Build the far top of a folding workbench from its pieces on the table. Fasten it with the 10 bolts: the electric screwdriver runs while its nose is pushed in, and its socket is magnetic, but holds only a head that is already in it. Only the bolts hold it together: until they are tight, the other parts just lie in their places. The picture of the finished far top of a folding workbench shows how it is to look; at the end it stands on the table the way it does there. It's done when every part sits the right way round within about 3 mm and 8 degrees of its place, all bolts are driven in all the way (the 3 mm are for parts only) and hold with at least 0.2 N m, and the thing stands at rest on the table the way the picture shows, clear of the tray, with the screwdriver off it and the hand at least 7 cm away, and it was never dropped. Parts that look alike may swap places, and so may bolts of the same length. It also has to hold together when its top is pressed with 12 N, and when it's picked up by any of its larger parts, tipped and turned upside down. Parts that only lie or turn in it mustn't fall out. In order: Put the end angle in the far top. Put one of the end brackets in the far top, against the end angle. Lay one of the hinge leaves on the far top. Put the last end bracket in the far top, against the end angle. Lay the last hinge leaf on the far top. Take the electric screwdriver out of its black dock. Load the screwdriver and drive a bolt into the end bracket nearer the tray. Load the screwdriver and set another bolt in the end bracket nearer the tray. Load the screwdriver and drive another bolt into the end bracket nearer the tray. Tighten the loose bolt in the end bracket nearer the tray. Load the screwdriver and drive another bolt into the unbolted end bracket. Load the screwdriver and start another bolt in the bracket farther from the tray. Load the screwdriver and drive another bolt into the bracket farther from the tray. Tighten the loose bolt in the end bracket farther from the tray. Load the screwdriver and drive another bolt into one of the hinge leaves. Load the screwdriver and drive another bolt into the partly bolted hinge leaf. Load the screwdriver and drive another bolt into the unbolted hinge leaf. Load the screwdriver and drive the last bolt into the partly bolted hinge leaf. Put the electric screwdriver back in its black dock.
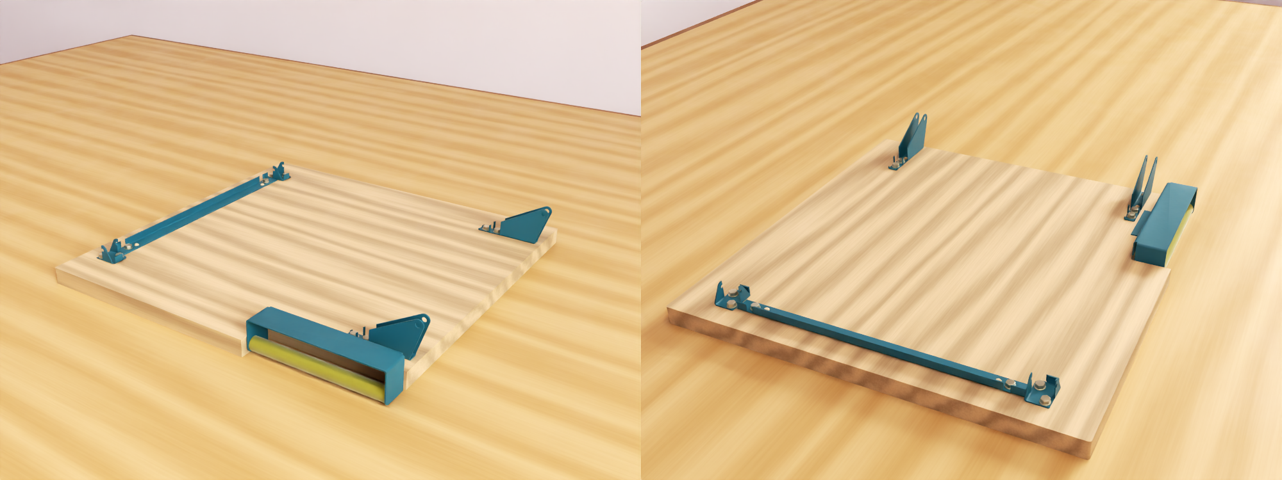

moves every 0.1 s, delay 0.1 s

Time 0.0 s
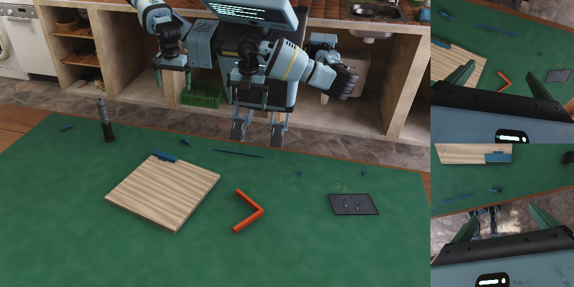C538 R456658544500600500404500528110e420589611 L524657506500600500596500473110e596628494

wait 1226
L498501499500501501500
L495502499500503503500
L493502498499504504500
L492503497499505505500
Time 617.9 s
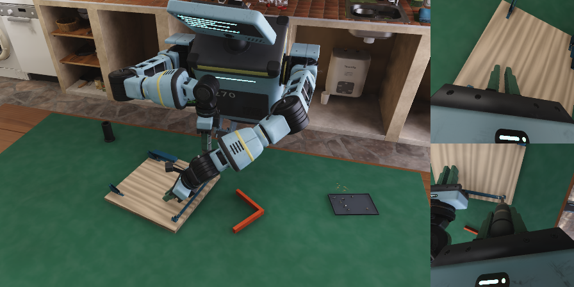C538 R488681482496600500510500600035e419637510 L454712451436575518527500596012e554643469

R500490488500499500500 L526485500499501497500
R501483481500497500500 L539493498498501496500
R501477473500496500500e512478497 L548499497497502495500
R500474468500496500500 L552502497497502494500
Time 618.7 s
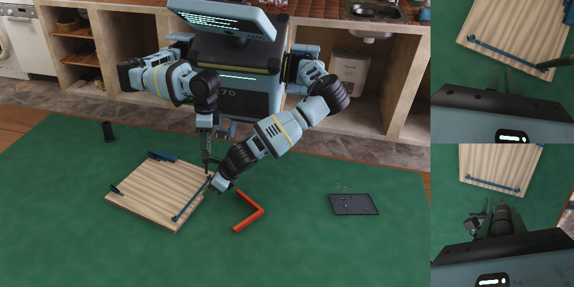C538 R488666463496600501503499600035e428627507 L490707450447584514532504595012e580625467

R500493494500499500500e505492500 L552498498498502494500e540494506
R501495497 L551497496498502494500e544503506
L551500497498502494500e546511507
L551499498497502494500e545510510
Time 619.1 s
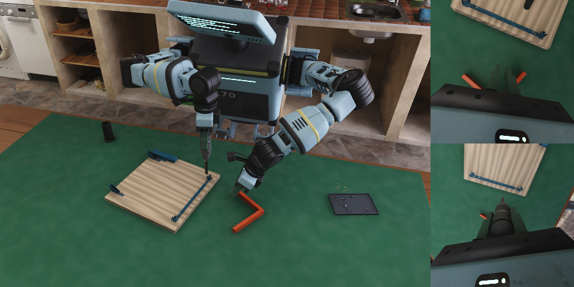C538 R488664460496600501501499600035e431624507 L514706449455589512535505594012e598622470

R500499501 L552501499497503494500e543511512
L553503499498503494500e542513514
L554504498498502493500e539513517
L554504498498502493500
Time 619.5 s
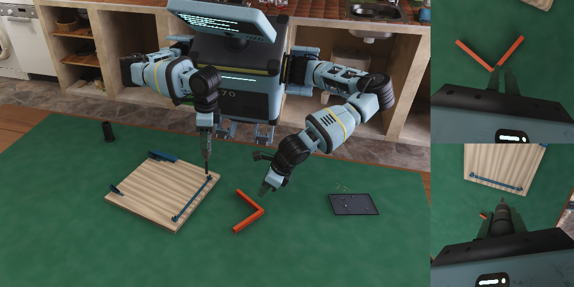C538 R488664460496600501501500600035e431623507 L537707448464593510538505592012e618627475

L553502498498502494500e535511521
Re500495501 L552498496497502494500
L552500497498502493500
L550499496498502494500e526511522
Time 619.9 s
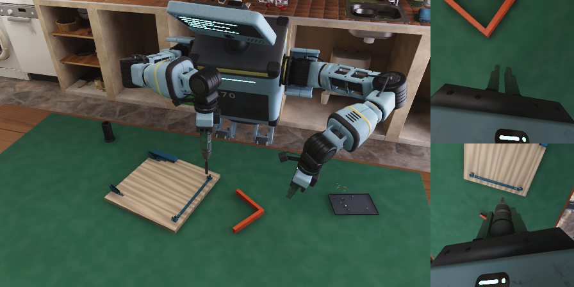C538 R489664460496600501501499600035e431624507 L561708447473596507541505591012e634631485

Re500500500 L550499497498502494500
L551498498498502494500e524511523
L551498498498503494500
L553504498498502493500
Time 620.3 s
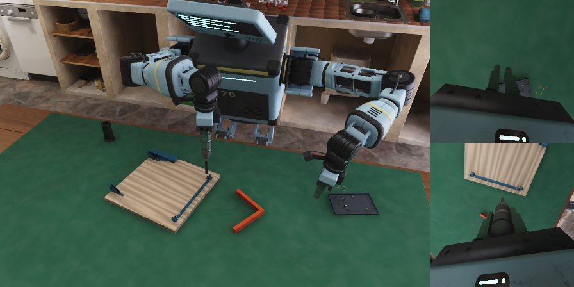C538 R488664460496600501501500600035e431623507 L584707446482598505545504589012e645635495

L552501495498502493500
L554501497498502493500
L554501498498502494500
L550500497498502494500
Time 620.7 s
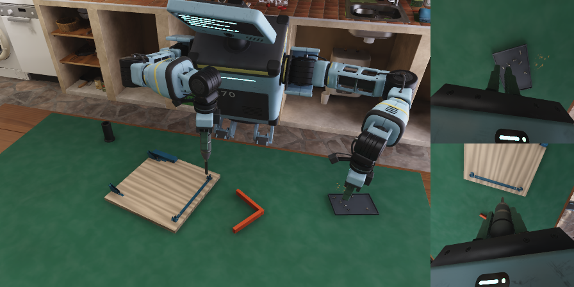C538 R488664460496600501501499600035e431623507 L607708445492600502548502588012e653640506

L543502497498502494500
L535505499499502495500
L526509499
L514513499499500498500
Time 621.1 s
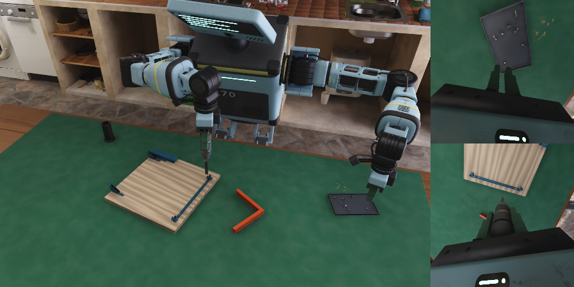C538 R488664460496600501501499600035e431623507 L625709444499600500551500586012e657643513

L506515500
L502512501
L500508501
hold
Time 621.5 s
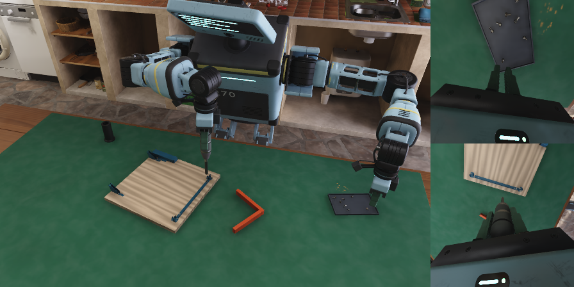C538 R488664460496600501501499600035e431623507 L628715444500600500550500586012e657644513

hold
hold
hold
hold
hold
hold
hold
R500499500
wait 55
L500500500500501500503
L500501500
L499503501
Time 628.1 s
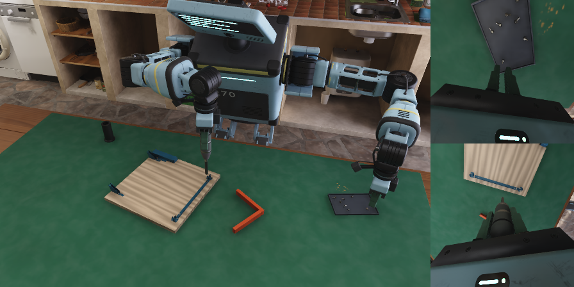C538 R488664460496600501501499600035e431623507 L628715444500600499551500586013e657644513

L497505502500501500496
L496507503
L495510504500501500500
L495512504500502500500
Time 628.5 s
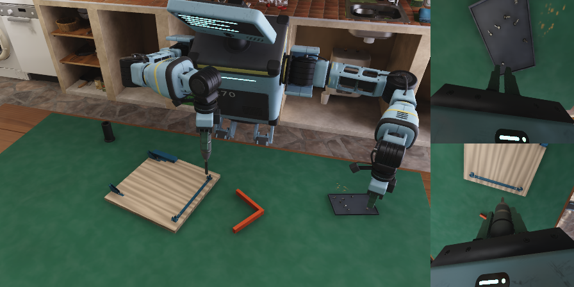C538 R488664460496600501501499600035e431623507 L627718444500600500552500585011e657644513

L496511503
L498508502
L499505501
L499504500
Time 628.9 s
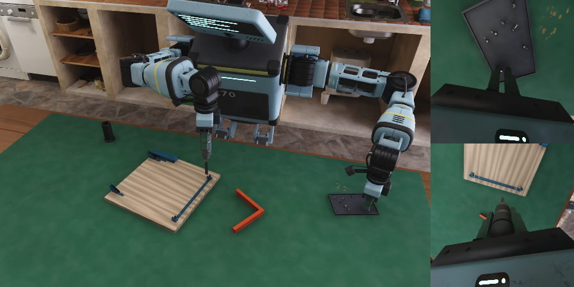C538 R488664460496600501501499600035e431623507 L625722446500600500553500584011e657645512

L500503500
L501502500
hold
L500501500
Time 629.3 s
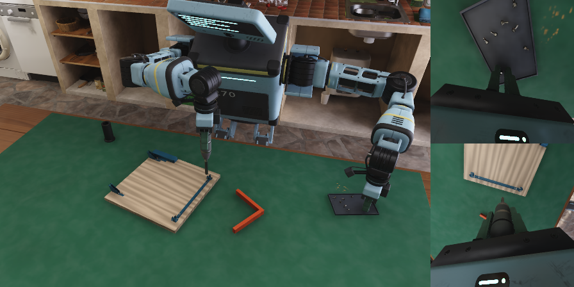C538 R488664460496600501501499600035e431623507 L625724446500600499553500584011e657645512

L500501500
hold
L500500500500500500489
hold
hold
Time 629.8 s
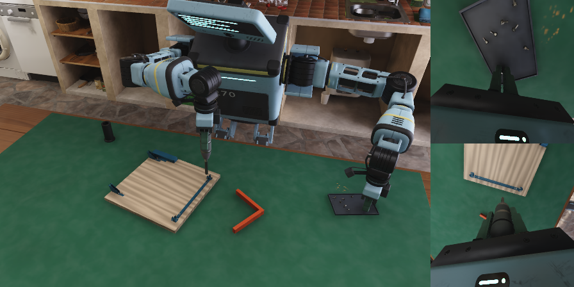C538 R488664460496600501501499600035e431623507 L625724446500600500553500585006e657645512

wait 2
L500500502
L500500503
L500500505
L499500505
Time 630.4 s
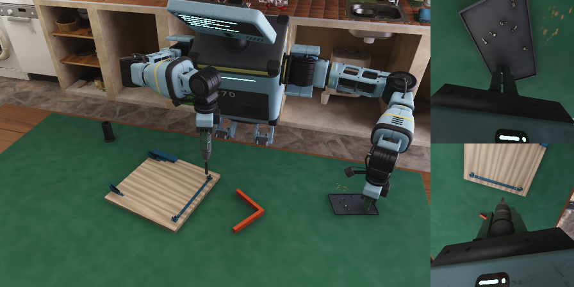C538 R488664460496600501501499600035e431623507 L625724446500600499554500584006e657645513

L498500504
L499500503500500500515
L500500501500500500505
hold
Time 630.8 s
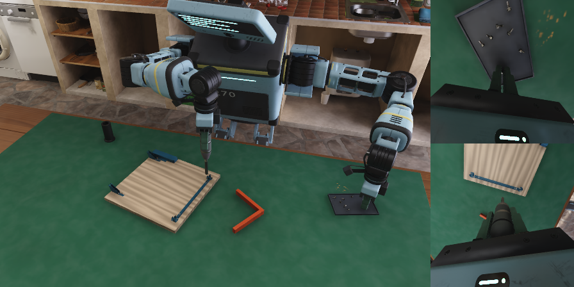C538 R488664460496600501501499600035e431623507 L625724448500600499553500584008e658645514

hold
L500499500
L500495500
L501492499
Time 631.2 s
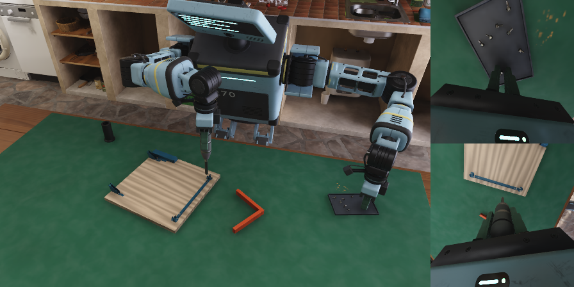C538 R488664460496600501501499600035e431623507 L625723448500600500553500584011e658645514

L506492496500500500503
L511493494
L511495494
L507497496500500500496
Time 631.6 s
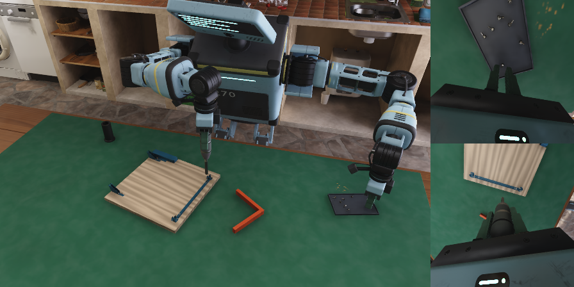C538 R488664460496600501501499600035e431623507 L628720446500600500553500585014e658645514

L503498498
hold
hold
hold
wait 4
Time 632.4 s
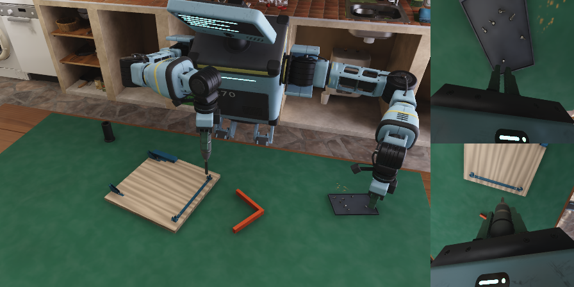C538 R488664460496600501501499600035e431623507 L629719445500600500553500585010e658645514

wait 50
L500500500500500500503
L500502500
L500503500
L500506500500500500495
L500508500
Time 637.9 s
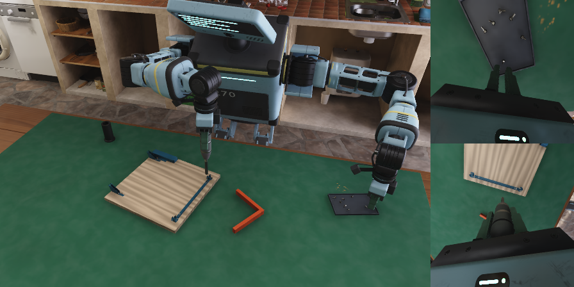C538 R488664460496600501501499600035e431623507 L629720445500600500553500585013e658645514

L500507500
L500504501
L500503500
L501502500
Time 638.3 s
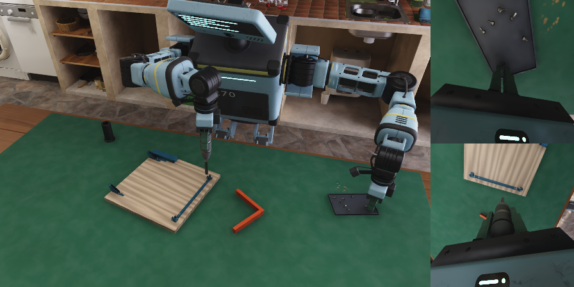C538 R488664460496600501501499600035e431623507 L629723445500600500553500585006e657645513

L500502500
L500502501
L500502500
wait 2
L500502500500500500494
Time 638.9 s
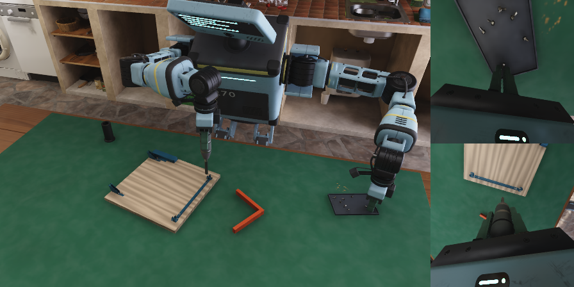C538 R488664460496600501501499600035e431623507 L629724445500600500553500585007e657645513

hold
hold
hold
L500501500
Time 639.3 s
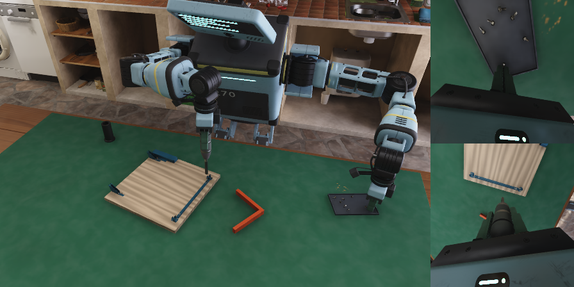C538 R488664460496600501501499600035e431623507 L629724445500600500553500584002e657645513

L500497500
L500492500
L501486500
L501483500
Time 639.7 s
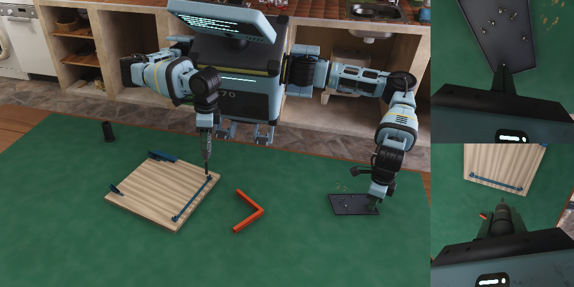C538 R488664460496600501501499600035e431623507 L629722445500600500553500585002e657645514

L500486500
L500491500
L500496500
hold
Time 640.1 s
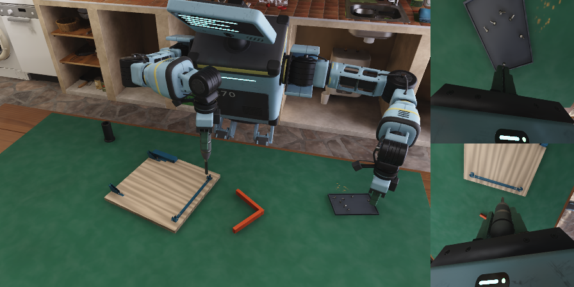C538 R488664460496600501501499600035e431623507 L629716445500600499553500585002e658645515

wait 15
L500497500
R501500500500498500500 L500493500
R501500501500497500500 L496490500501500501500
R501500501500496500500 L489489501501500503500
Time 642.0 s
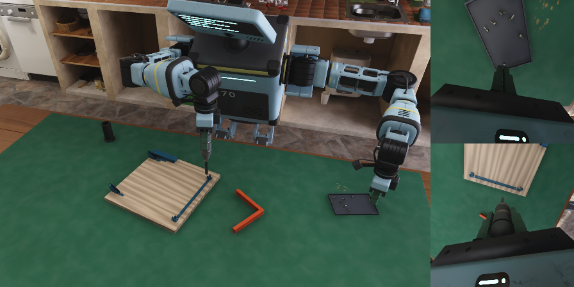C538 R489664460496600501500499600035e431623507 L629715445500600500553500585002e658645515

R500500500500496500500 L479491502501499505500
R500500500500497500500 L467495505503498509500
R500499500499498500500 L456497505504497512500
L449497504505497514500
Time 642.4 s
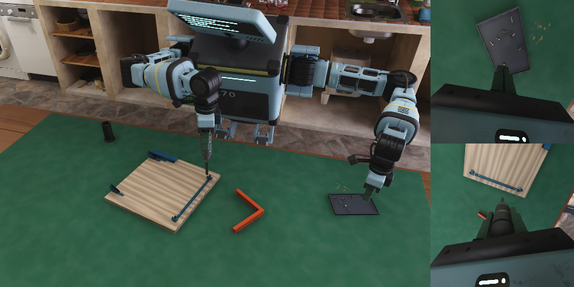C538 R489665460496600500494499600035e431624507 L617711447490599503551503586002e657644512

L447497505505497515500e492494485
L446496505505496516500
L447496506505496515500
L448497507506497515500e491498485
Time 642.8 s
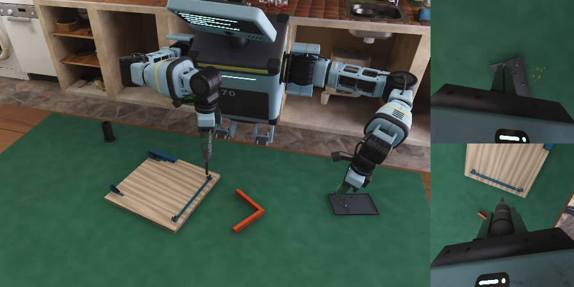C538 R489664460496600500494500600035e431623507 L597710448470595508546507588002e654642507

Re501503499 L448496507506497515500
L447496507506497515500e489498484
L447496507506497515500
L447495505506497515500
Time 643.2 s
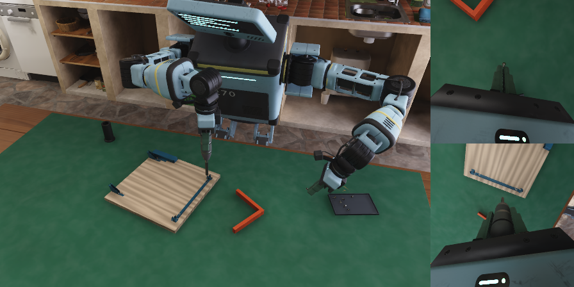C538 R489664460496600500494500600035e431622507 L570708452447583516540508591002e648642498

R500502501501500500500 L447499506506497515500e484505480
L446499504506497515500
L447498504506497515500
L448497503506497515500e479512480
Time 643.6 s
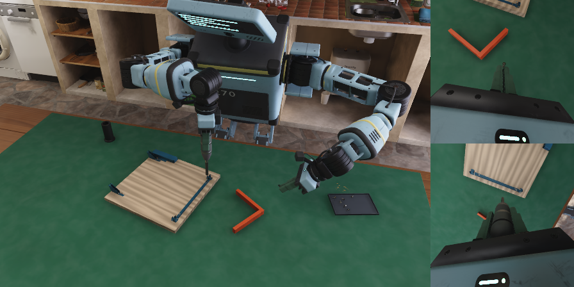C538 R489665461496600501494499600035e431624507 L549707454431570520535507593002e642644491

L449497502507498515500
L450496503507498515500
L449495504507498515500
R500499500 L448493505507498514500e473523484
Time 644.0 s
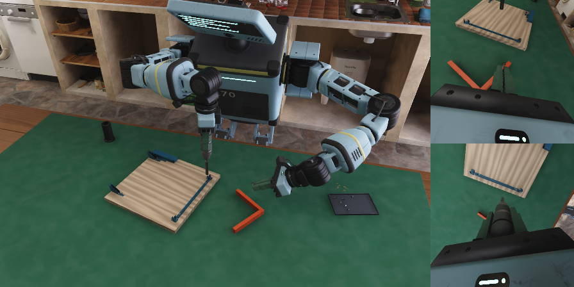C538 R489665460496600500494500600035e431624507 L526706455417550524530504595002e632651482

L448494506507498513500
L451498506505498511500
L458502506503499509500
L468505505502499505500
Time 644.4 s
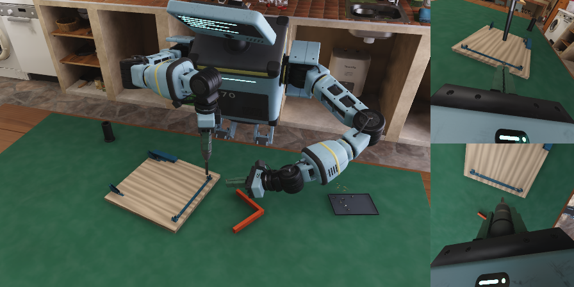C538 R489665460496600500494500600035e431624507 L504704458409531526528500596002e619662476

L478505504
L486504504
L493502503e494498497
L498501501
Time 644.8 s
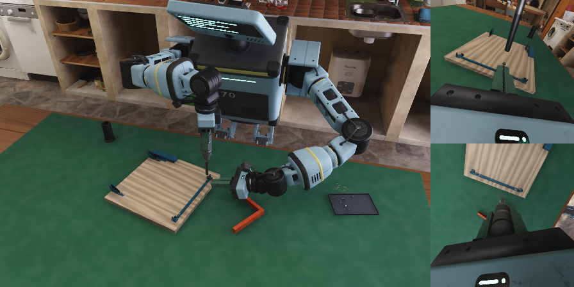C538 R489665460496600500494500600035e431624507 L493705460407526526527499596002e611667474

hold
hold
hold
hold
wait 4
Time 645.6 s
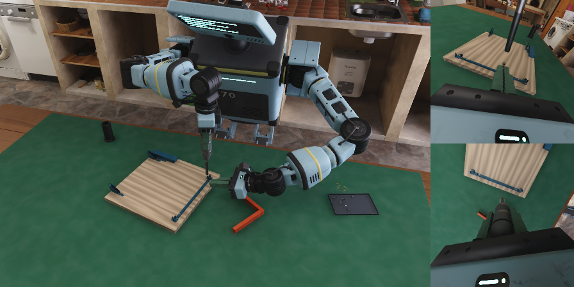C538 R489665460496600500494500600035e431624507 L492706460407526526527500596002e611667473

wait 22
R501500500
hold
R503502500
R504505499
R505507499
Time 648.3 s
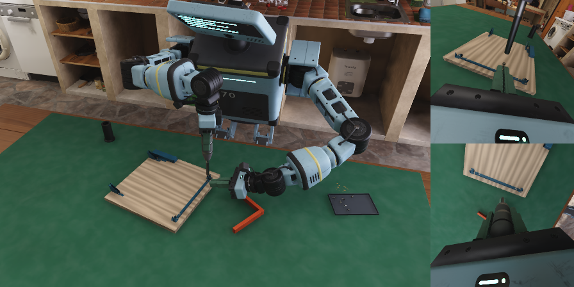C538 R490666460496600500494500600035e431625506 L492706460407527526527500596002e611667473

R505507499
R504507500500499500500
R502506500 L500499500
R501504500
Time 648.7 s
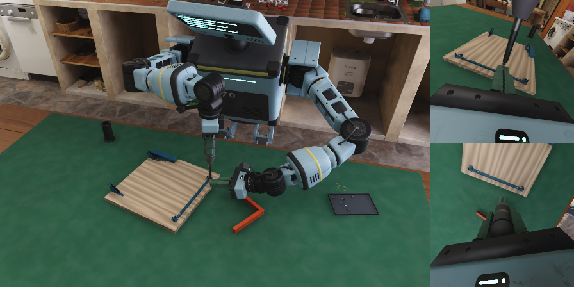C538 R492669460496600500493500600035e433627506 L492706460407526526527500596002e611667473

R500501500
R500500500
hold
hold
R500499500
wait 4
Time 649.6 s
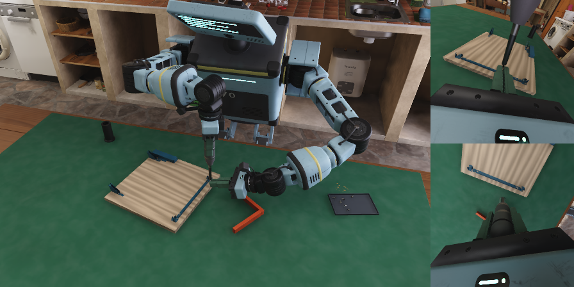C538 R491670460496600500493500600035e433627505 L492706460407527526527500596002e611667473

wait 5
L500501500500500500514
L500501500500500500507
hold
hold
hold
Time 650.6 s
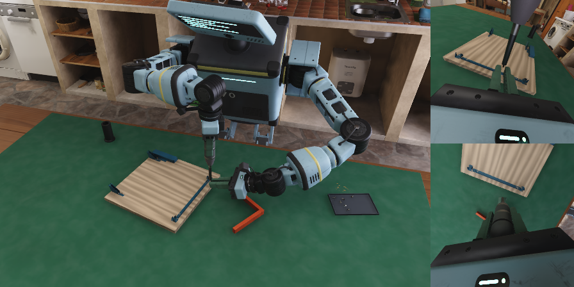C538 R492670460496600500493500600035e433627505 L492706460407527526527500596008e611667473

hold
R500497500
R500493501
R500491501
R500491501
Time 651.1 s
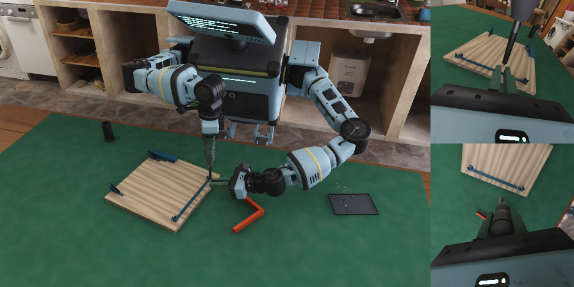C538 R491669460496600500493500600035e433627505 L492706460407527526527500596008e611667473

R500493500
hold
hold
hold
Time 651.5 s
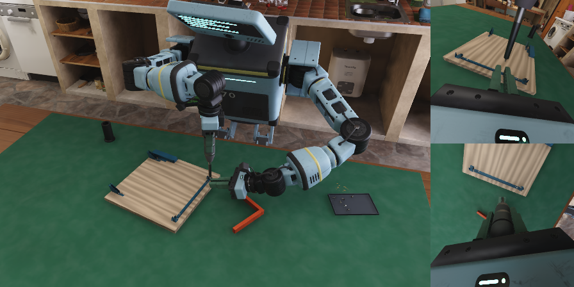C538 R491667460496600500493500600035e433625506 L492706460407527526527500596008e611667473

hold
hold
hold
hold
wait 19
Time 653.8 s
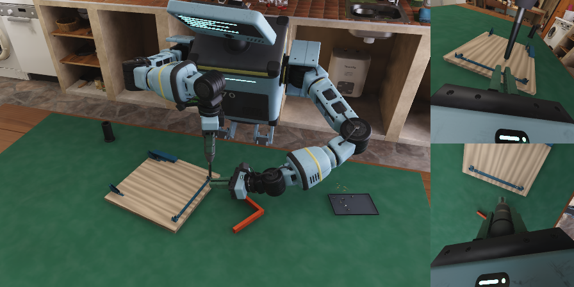C538 R491667460496600500493500600035e433625506 L492706460407527526527500596008e611667473

hold
hold
hold
hold
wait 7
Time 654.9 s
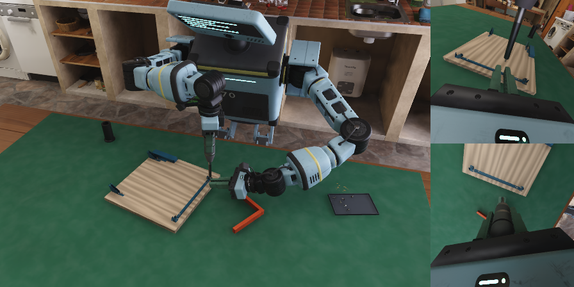C538 R491667460496600500493500600035e433625506 L492706460407527526527500596008e611667473

hold
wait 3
R499500499 L499500502499501499493
R496501497500501500500 L497501506498502497500
R491504493500502500500 L493503513496504494500
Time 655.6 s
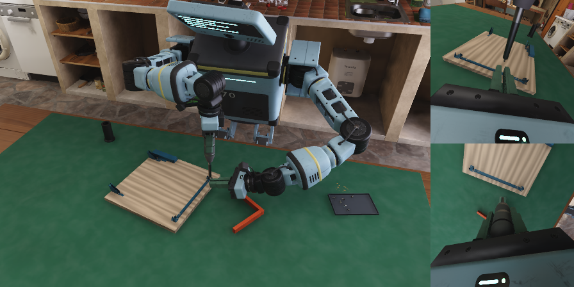C538 R491667459496600500493500600035e433626506 L492706460408528527528500596000e611666473

R484507486500503500500 L490505521493507491500
R477510479500504500500 L486507529491510487500
R471511475500505500500 L482509536489514483500
R469511473499506500500 L481509540489517482500
